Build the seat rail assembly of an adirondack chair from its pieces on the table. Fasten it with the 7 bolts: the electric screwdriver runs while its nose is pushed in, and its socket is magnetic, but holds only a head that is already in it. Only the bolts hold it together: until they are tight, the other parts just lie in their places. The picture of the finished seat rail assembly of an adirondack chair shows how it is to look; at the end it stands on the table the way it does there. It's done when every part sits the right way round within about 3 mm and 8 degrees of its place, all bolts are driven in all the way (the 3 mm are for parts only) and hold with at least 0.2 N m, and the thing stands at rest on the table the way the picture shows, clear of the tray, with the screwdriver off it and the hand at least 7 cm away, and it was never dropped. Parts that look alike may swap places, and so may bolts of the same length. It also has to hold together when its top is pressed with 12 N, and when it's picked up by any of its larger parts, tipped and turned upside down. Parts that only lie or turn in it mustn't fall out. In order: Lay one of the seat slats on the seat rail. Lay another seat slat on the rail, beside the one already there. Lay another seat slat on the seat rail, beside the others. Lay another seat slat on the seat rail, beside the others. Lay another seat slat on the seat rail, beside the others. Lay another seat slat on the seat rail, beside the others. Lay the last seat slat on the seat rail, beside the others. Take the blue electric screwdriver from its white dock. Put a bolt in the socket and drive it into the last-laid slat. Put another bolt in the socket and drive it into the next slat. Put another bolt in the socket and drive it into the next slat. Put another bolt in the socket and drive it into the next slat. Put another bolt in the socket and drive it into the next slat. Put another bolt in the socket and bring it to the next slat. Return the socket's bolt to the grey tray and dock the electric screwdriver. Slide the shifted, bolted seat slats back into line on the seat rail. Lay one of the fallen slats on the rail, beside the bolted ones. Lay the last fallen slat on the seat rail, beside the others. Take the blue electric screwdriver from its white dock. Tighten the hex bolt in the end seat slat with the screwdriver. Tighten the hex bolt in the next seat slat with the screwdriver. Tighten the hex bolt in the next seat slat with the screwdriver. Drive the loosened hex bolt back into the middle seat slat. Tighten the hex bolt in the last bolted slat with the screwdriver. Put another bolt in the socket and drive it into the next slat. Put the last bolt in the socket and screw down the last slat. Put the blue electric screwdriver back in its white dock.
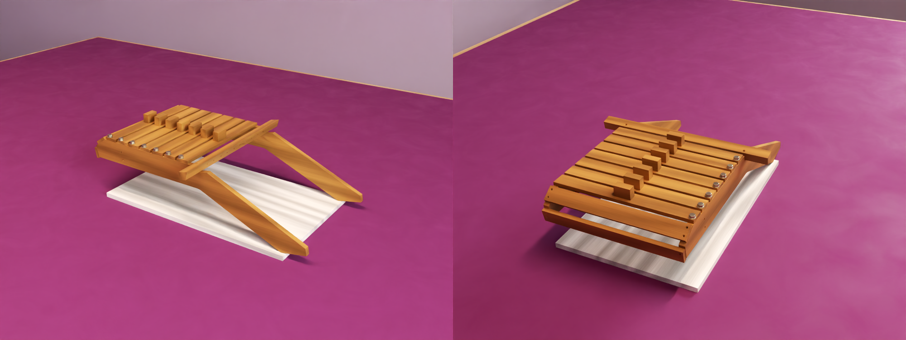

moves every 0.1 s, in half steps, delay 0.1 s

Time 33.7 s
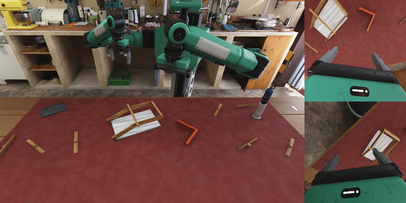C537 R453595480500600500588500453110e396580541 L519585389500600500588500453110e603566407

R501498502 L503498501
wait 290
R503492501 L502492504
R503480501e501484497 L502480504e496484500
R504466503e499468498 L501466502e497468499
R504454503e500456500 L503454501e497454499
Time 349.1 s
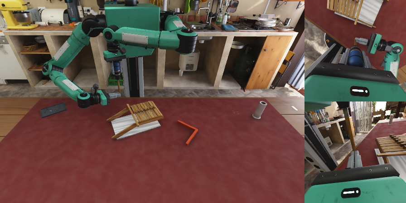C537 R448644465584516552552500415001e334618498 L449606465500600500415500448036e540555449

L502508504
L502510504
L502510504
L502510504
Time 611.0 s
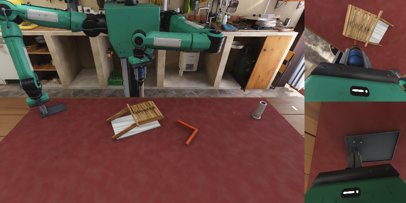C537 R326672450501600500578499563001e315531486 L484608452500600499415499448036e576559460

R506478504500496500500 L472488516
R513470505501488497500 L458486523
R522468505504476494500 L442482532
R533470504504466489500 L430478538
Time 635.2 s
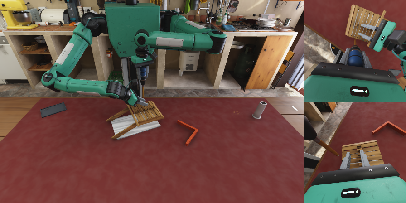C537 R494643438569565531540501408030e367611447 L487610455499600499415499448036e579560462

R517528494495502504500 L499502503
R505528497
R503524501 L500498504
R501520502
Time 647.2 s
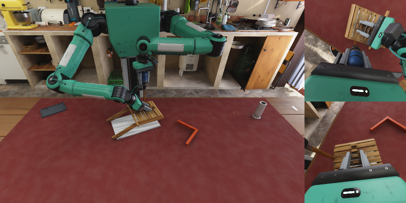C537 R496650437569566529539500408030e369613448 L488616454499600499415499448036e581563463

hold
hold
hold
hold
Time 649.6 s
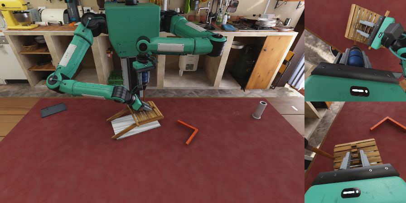C537 R496650437569566529539500408030e369613448 L488616454499600499415499448036e581563463

hold
hold
hold
hold
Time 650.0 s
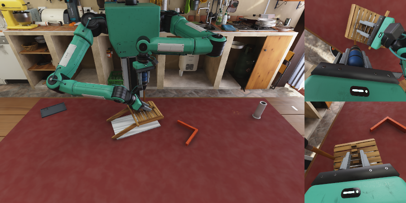C537 R496650437569566529539500408030e369613448 L488616454499600499415499448036e581563463

hold
hold
R499500503 L499498503
R499502503
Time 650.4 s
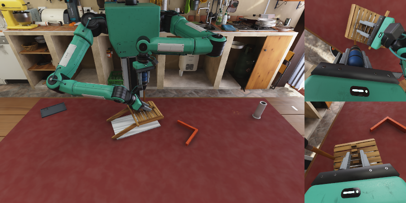C537 R496650437569566529539500408030e369613448 L488616454499600499415499448036e581563463

R499504503 L501500502
R497506504 L502502504
R497508504499500503500 L502504504
L501506502
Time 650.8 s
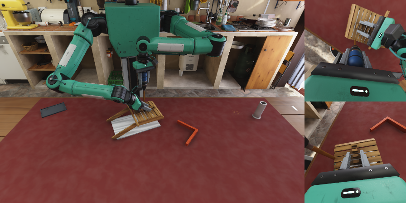C537 R496650438569566529539500408030e369613448 L488616454499600499415499448036e581564463

L500508500
L501510502
L501512502
hold
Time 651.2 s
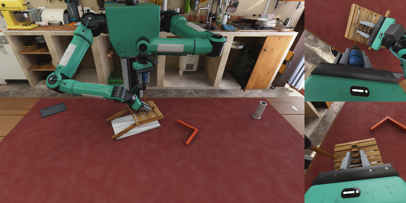C537 R496650438569567529539500408030e369613448 L488617454499600499415499448036e581564463

L501510502
hold
hold
L502510504
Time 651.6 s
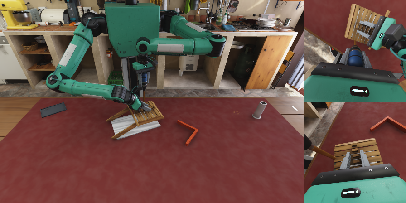C537 R496650438569567529539500408030e369613448 L488617454500600499415499448036e581564463

R501506502501500502470
L501510502
L501510502
hold
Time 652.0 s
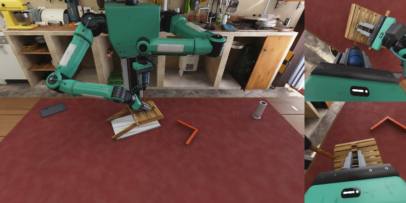C537 R496650437569566529539500408016e369613448 L488617454500600499415499448036e581564463

hold
hold
hold
R502508504 L503510501
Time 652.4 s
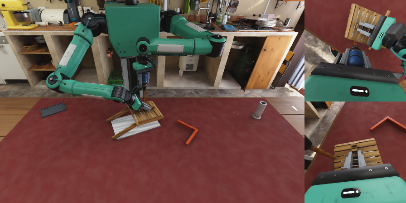C537 R496650437569566530539500408016e369613448 L488618454500600499415499448036e581564463

R502510504
R502512504
hold
R500514504 L501510502
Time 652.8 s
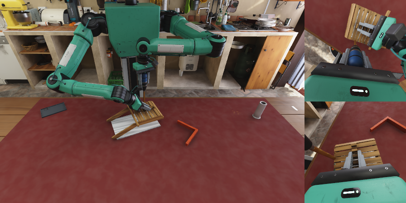C537 R496650437569566530540500408016e369613448 L488618454499600499415499448036e581565463

hold
hold
L504510503
L504512503
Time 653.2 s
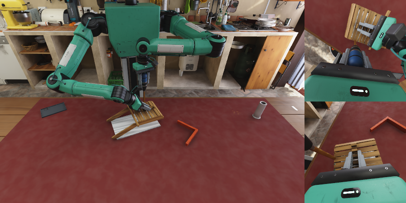C537 R496650437569566530540500408016e369613448 L488618454499600499415499448036e581565463

R500514504499500503500
L501512502
hold
hold
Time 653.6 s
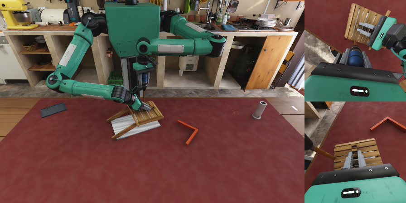C537 R496650437569566530540500408016e369613448 L488618454499600499415499448036e581565463

hold
hold
hold
L503510501
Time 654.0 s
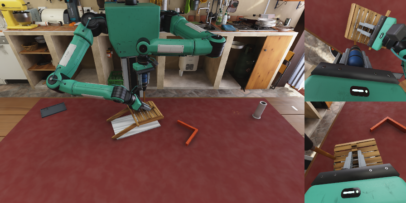C537 R496650437569566529540500408016e369613448 L488618454499600499415499448036e581565463

hold
hold
hold
hold
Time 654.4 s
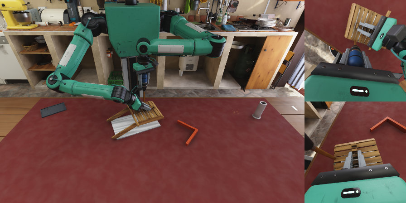C537 R496650437569566529540500408016e369613448 L488618454499600499415499447036e581565464

hold
hold
hold
hold
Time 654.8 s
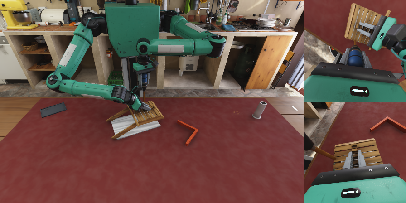C537 R496650437569566529540500408016e369613448 L488618454499600499415499448036e581565464

hold
hold
hold
hold
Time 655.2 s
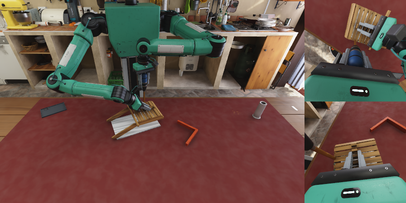C537 R496650437569566529540500408016e369613448 L488618454499600499415499448036e581565464

hold
hold
hold
hold
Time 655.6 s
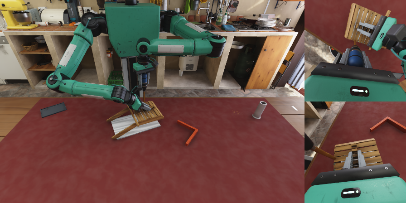C537 R496650437569566529540500408016e369613448 L488618454499600499415499448036e581565464

hold
hold
hold
hold
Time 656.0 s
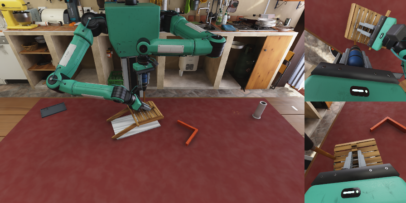C537 R496650437569566529540500408016e369613448 L488618454499600499415499448036e581565464

hold
hold
hold
hold
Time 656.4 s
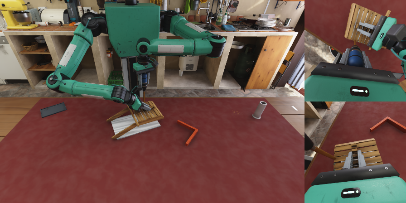C537 R496650437569566530540500408016e369613448 L488618454499600499415499448036e581565464

hold
hold
hold
hold
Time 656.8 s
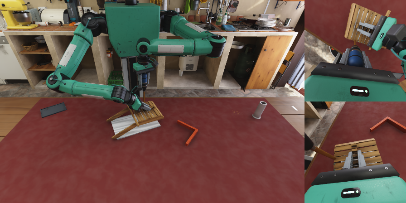C537 R496650437569566530540500408016e369613448 L488618454499600499415499448036e581565464

hold
hold
hold
hold
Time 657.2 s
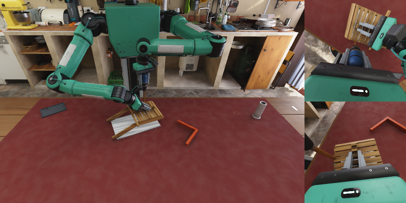C537 R496650437569566530540500408016e369613448 L488618454499600499415499448036e581565464

hold
hold
hold
hold
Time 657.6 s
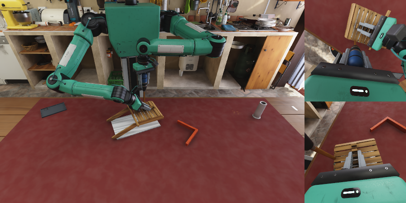C537 R496650437569566530540500408016e369613448 L488618454499600499415499448036e581565464

hold
hold
hold
hold
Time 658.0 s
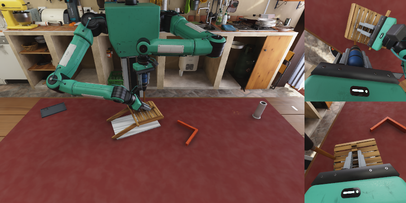C537 R496650437569566530540500408016e369613448 L488618454499600499415499448036e581565464

hold
hold
hold
hold
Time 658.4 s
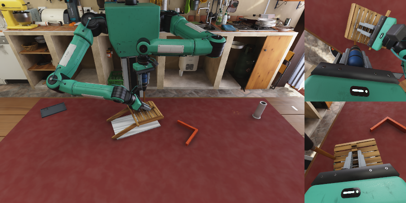C537 R496650437569566530540500408016e369613448 L488618454499600499415499448036e581565464

hold
hold
hold
hold
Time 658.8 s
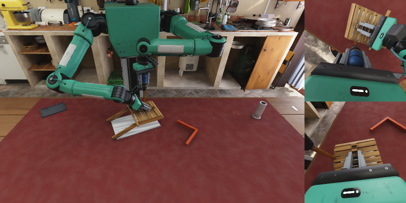C537 R496650437569566530540500408016e369613448 L488618454499600499415499448036e581565464

hold
hold
hold
hold
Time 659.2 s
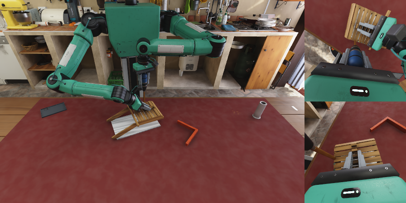C537 R496650437569566530540500408016e369613448 L488618454499600499415499448036e581565464

hold
hold
hold
hold
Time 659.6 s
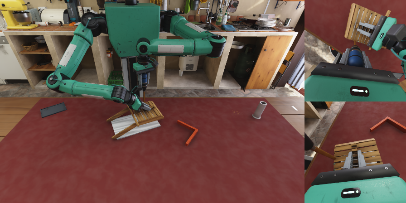C537 R496650437569566530540500408016e369613448 L488618454499600499415499448036e581565464

hold
hold
hold
hold
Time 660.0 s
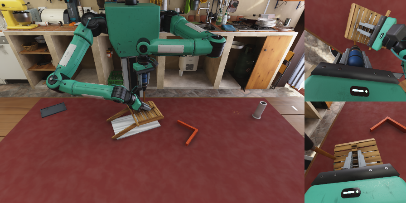C537 R496650437569566530540500408016e369613448 L488618454499600499415499448036e581565464

hold
hold
hold
hold
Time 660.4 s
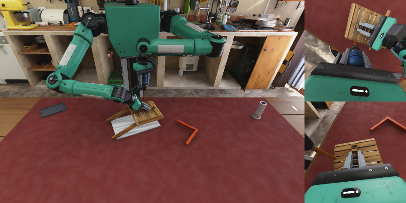C537 R496650437569566530540500408016e369613448 L488618454499600499415499448036e581565464

hold
hold
hold
R500514504499500503514
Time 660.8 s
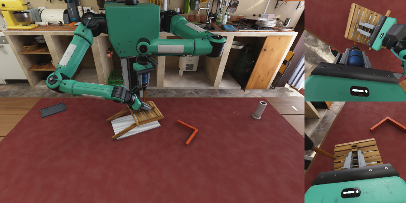C537 R496650437569566530540500408016e369613448 L488618454499600499415499448036e581565464

L503508501
L501504502
L501500502
L502496504
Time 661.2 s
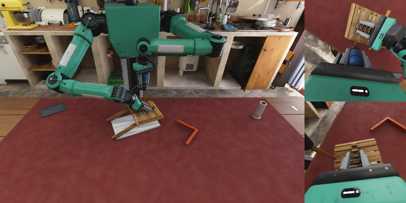C537 R496650438569566529540500408030e369613448 L488618454499600499415499448036e581565463

L502492504
L504490503
L501484502
R499512503 L501478502
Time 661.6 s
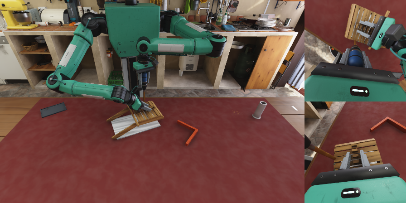C537 R496650438569566530540500408030e369613448 L489616454499600499415499448036e581564463

R499510503 L498474501
R499506503 L498472501
R501498502 L500470500
R499488503 L500472500
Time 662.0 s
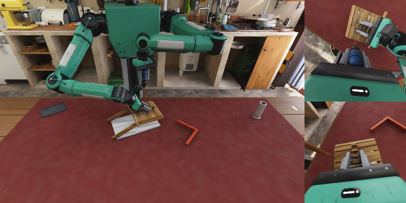C537 R496650437569567529540500408030e369613448 L488611454499600500415499448036e581561463

R495474503 L501478502
R483464502501502502500 L500486504
R465462501503504505500
R446468504504508509500
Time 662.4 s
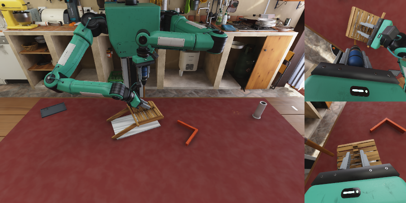C537 R492644437568568529538501408030e366610447 L488608454499600499415499448036e580559462

R428482508506512513500
R411494514509514518500
R398504518510516520500
R394510520510518520500
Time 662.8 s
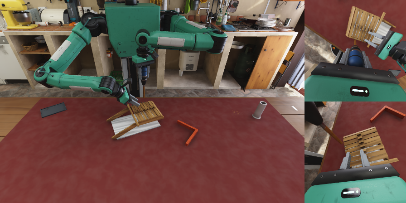C537 R474642440562574526528510404030e351602452 L488608454499600499415499448036e580559463

R395516522510520522500
R397516521510520522500
R397516521510520520500
R396514519510520520479
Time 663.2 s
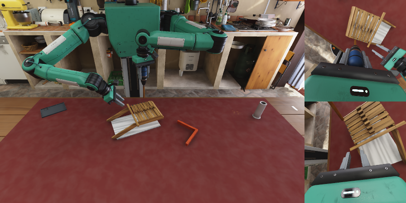C537 R451645443554581523511520403030e334592462 L488608454499600499415499448036e581559463

R393514518508522521500
R393516518508522521500
R394518520508522521500
R393516518505522520500
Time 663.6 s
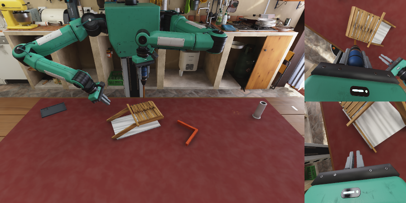C537 R428649447546587520491526404009e322578474 L488608454500600499415499448036e581559463

R392512515505522520500
R392512515505524520500
R391514517505524520500
R389512518502524519500
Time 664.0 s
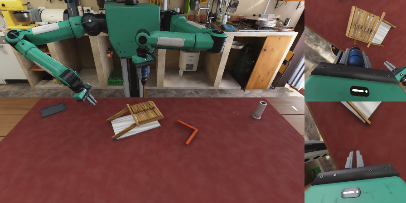C537 R405652450536592516471527408009e314560484 L488608454500600499415499448036e581559463

R391508519502524517500
R392508521502524519500
R397508521502524519500
R396508519500526518500e497438535
